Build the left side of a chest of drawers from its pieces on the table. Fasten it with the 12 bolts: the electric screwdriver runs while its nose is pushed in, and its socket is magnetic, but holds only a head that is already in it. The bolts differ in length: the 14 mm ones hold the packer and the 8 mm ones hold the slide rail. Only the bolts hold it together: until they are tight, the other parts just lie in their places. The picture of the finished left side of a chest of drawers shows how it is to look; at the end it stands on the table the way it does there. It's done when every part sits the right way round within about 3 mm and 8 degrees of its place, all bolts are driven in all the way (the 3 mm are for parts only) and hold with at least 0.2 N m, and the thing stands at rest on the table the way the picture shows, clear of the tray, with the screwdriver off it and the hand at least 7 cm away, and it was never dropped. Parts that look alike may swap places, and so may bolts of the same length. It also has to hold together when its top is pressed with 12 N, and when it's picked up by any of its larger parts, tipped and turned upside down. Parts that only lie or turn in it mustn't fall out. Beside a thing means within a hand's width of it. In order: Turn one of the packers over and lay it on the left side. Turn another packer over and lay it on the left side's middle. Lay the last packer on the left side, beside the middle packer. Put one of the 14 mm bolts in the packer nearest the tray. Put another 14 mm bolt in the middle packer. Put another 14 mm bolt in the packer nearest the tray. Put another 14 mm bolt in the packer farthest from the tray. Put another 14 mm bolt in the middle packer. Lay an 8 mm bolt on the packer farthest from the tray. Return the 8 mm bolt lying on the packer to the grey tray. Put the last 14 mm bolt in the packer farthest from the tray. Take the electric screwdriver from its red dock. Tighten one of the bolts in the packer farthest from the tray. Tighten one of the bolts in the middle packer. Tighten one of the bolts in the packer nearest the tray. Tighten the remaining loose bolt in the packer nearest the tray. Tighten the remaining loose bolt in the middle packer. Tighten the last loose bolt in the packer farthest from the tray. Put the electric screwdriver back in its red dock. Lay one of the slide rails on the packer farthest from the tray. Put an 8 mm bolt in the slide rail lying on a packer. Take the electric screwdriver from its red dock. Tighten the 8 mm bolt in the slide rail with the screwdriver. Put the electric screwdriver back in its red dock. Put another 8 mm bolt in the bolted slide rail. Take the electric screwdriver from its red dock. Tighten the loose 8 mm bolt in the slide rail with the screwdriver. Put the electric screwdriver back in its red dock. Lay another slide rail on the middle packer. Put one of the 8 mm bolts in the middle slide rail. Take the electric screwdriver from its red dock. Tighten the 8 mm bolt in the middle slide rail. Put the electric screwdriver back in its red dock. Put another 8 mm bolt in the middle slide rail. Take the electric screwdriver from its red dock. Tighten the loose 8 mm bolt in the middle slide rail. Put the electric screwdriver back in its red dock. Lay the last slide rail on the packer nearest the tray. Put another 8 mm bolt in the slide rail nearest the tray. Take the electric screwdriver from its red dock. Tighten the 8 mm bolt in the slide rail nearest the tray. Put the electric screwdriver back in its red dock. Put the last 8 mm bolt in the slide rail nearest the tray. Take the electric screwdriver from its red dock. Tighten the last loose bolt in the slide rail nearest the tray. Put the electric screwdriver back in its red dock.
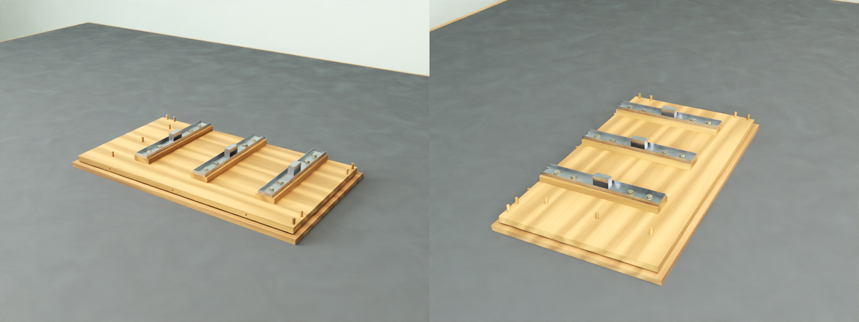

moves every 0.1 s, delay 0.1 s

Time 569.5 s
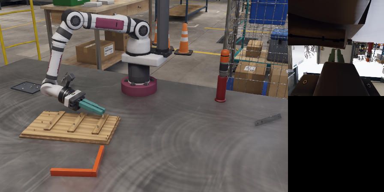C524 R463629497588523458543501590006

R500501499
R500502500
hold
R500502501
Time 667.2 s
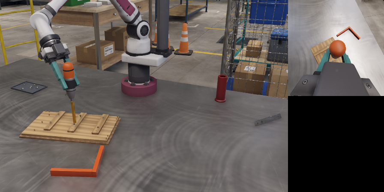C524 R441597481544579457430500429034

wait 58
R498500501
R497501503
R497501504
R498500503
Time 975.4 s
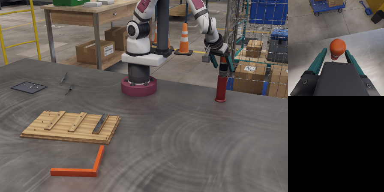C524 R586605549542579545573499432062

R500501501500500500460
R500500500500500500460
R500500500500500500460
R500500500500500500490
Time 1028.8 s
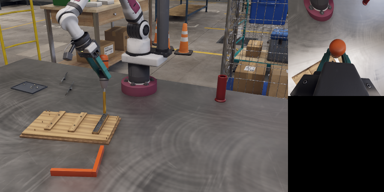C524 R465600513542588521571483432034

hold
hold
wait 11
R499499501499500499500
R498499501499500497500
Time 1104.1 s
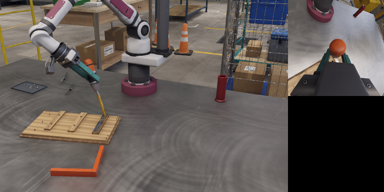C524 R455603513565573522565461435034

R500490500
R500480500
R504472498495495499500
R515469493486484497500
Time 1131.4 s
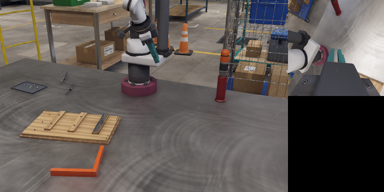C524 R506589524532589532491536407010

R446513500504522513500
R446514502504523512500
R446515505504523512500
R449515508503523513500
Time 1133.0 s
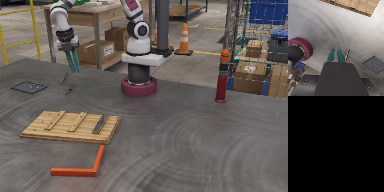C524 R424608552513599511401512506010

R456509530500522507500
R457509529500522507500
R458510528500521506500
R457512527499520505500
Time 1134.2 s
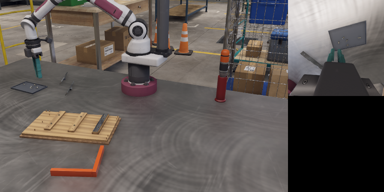C524 R374631585501600500436501577010

R498516500
R500510500
R500505500
hold
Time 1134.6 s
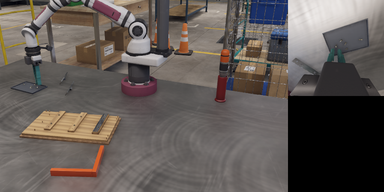C524 R373636585500600500436500577010

hold
hold
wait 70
R500496500
R500490500
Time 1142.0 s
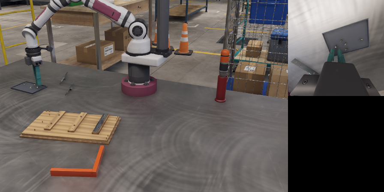C524 R373635585500600500436500577010

R500486500503502499500
R500486500508505499500
R500494500510506499500
R500506499507504499500
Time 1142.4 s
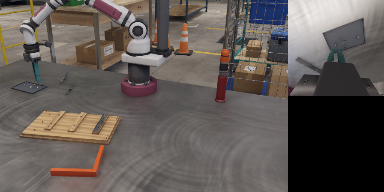C524 R373631585501600509441494580010

R500513499504502499500
R500512500
R500508500
R501505500
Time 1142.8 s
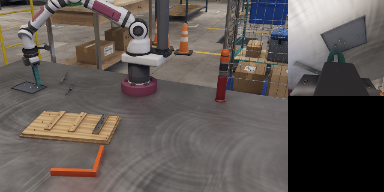C524 R373636585502599512442491581010

R501503500
hold
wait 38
R499501500500499500500
R499502501
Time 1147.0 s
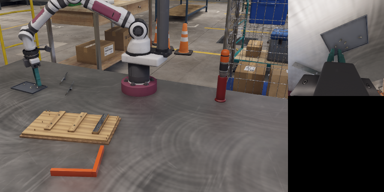C524 R373636585502599512442491581010

R500503500500499500500
R500503500500499500500
R500503499
R499504499
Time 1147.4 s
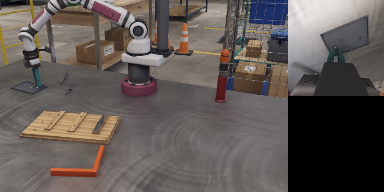C524 R373638585502599512441491580010

R500504499
hold
R500502500
R500502500
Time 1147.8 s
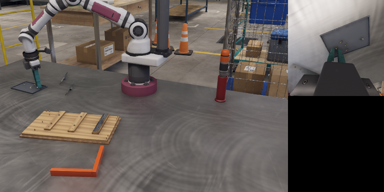C524 R373639585502599512441491580010

R500502500
hold
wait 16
R501500501
hold
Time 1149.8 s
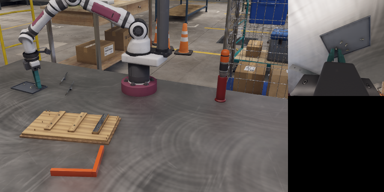C524 R373639585502599512441492580010

hold
hold
hold
hold
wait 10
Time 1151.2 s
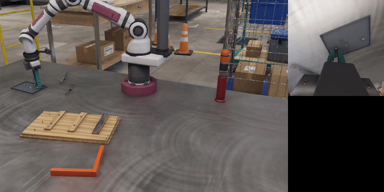C524 R373639585502599512441492580010

R499500499
hold
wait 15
R501500501
hold
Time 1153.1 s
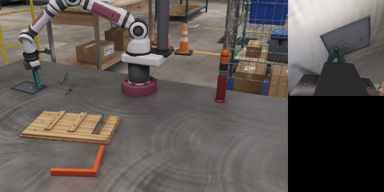C524 R373639585502599512441492580010

R501500500
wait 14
R500500499
hold
hold
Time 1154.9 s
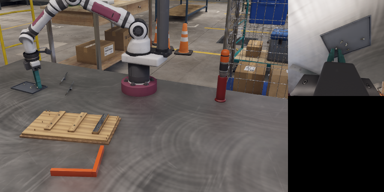C524 R373639584502599512441491580010

hold
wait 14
R500500500500500500497
hold
hold
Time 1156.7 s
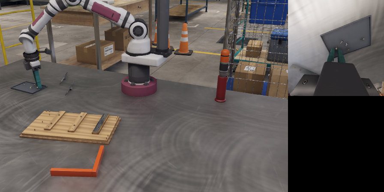C524 R373639584502599512441491580005

R500500500500500500497
hold
hold
R500500500500500500507
hold
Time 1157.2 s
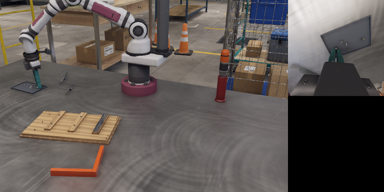C524 R373639584502599512441491580004

hold
hold
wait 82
R500499500500500500504
R500493500
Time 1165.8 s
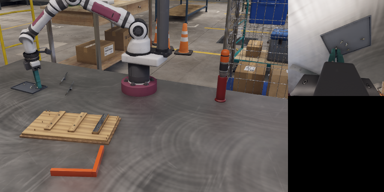C524 R373639584502599512441491580005

R500485500
R504476494500501498500
R512470485499503495500
R521471475498506492500
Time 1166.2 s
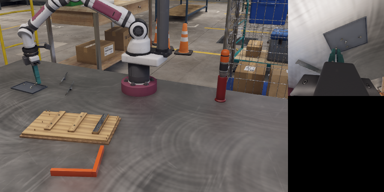C524 R377628580506599511443494582005

R530476466497508490500
R533483461497509488500
R533488460497509486500
R534493459497510485500
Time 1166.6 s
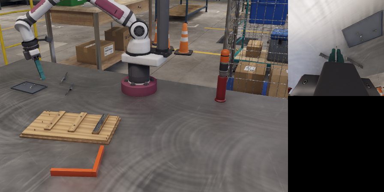C524 R388622566521598507452504588005

R537496456497511485500
R538496455498511484500
R539496454498511483500
R538497455499512483500
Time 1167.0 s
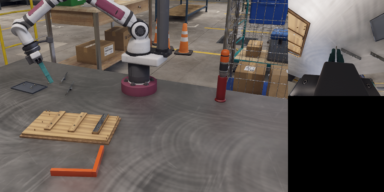C524 R404620547542591500469515594005

R536497457499512482500
R535497457499511481500
R535497454500511481500
R535497453501511482500
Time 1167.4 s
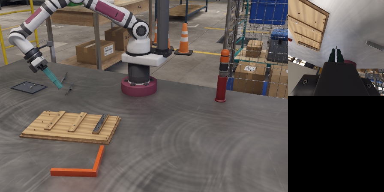C524 R421618526566575491492519598005

R534496454501510482500
R535494455501510481500
R535493455502510481500
R535494455502509482500
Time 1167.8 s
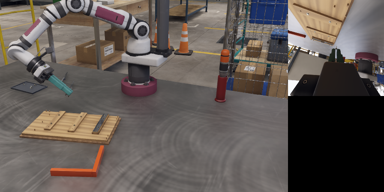C524 R436616507581556483509516598005

R533496455502508483500
R532498455503507483500
R533500457503506484500
R533504459502506485500
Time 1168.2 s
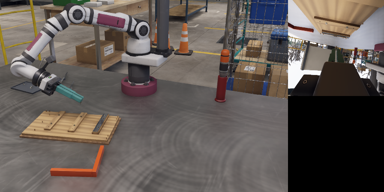C524 R450615488591536479520508598005

R532509461502506486500
R526517467502505489500
R517526477502504492500
R509526487501503495500
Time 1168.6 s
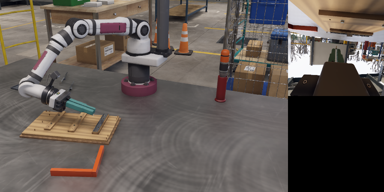C524 R459622477594524475525501597005

R504521495
R501514499
R500509500
R500505500
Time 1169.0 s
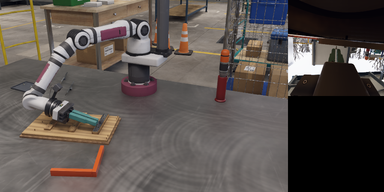C524 R460629475594522474527501596005

hold
hold
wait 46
R500500499
R500501498
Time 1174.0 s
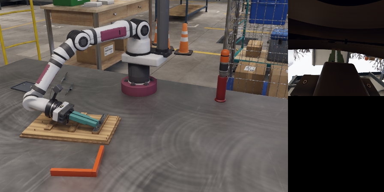C524 R460629475594523474527501596005

R500502499
R500502500
R499502500
R499502500
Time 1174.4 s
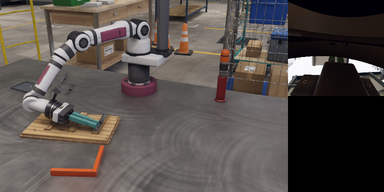C524 R460630475594523474527501596005

R500502500
R501502499
hold
R500502499
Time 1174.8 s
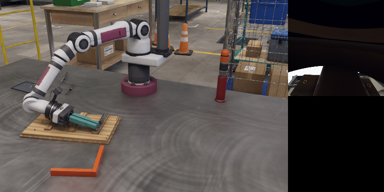C524 R460631475594523474527501596005

R500503500
R500503500
R499502500
R499502500
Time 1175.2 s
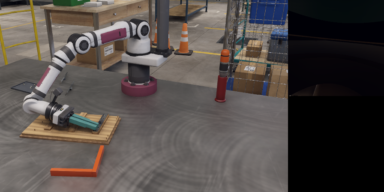C524 R460632475594523474527501596005

hold
R501501500
hold
hold
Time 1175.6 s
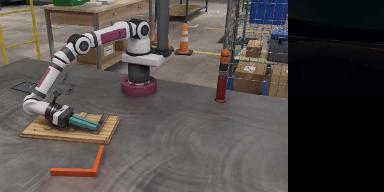C524 R460632475594522474527501596005

hold
hold
hold
hold
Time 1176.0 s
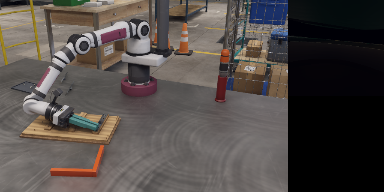C524 R460632475594522474527501596005

hold
hold
hold
hold
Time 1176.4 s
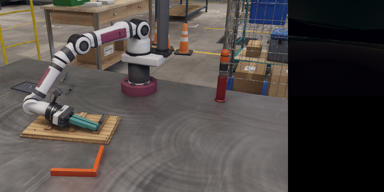C524 R460632475594522474527501596005

hold
R500500500500500500490
hold
R500500500500500500514
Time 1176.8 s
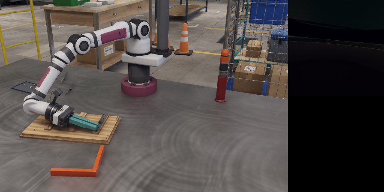C524 R460632475594522474527501596005

R500500500500500500505
hold
hold
hold
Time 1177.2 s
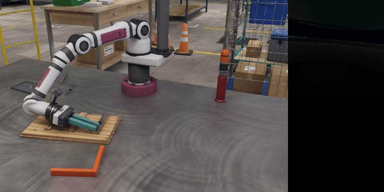C524 R460632475594522474527501596009

hold
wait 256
R500496500
R501488500
R504478501497499501540
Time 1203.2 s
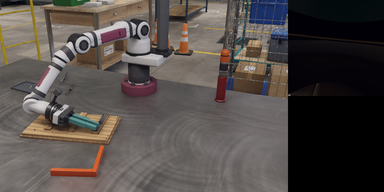C524 R460630475594523474527501596009

R510469506492496504540
R519465512486492508540
R530467517480488510540
R538472522475485512530
